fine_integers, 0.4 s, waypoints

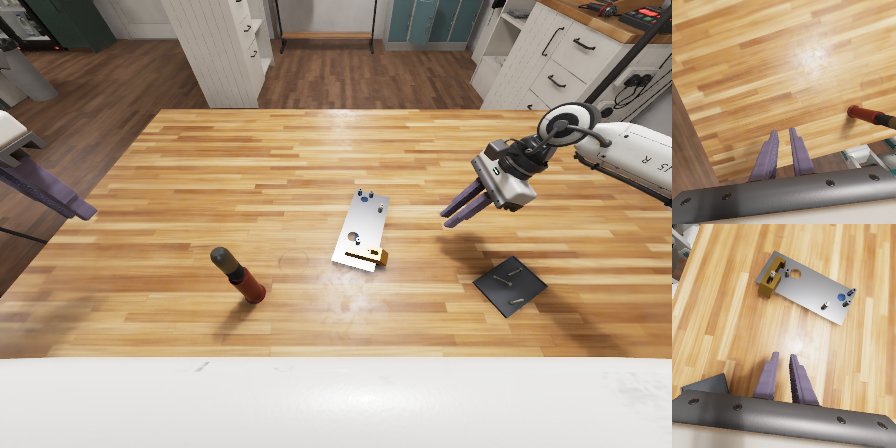R 468 -277 89, 0 33 -94, 100 4 1, 20. L 380 442 232, 0 0 -100, -14 -99 0, 20. Base. Head 0 55. Camera 142 0 531, 57 0 -82, 0 -100 0
46831,-27716,8912,-19963,-20900,-3512,1988,38031,44193,23174,31320,-2226,-37,2029,0,0,0,-2,9602

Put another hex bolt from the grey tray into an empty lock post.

39597,-40388,7020,-15870,-20708,-5094,1988,38046,44192,23209,31330,-2226,-23,2029,-18,1,0,1,9598
